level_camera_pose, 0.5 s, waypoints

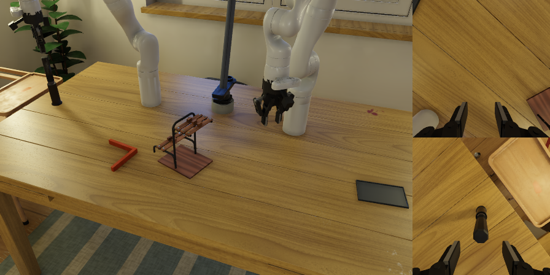R -703 537 1475, -1 100 0, -50 0 87, 61. L 209 613 1006, 0 100 0, -94 0 -33, 40. Camera 814, 0 57 82, 100 1 0
R324634619499600500450500587061 L552653501500600500406500467040

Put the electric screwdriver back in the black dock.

done
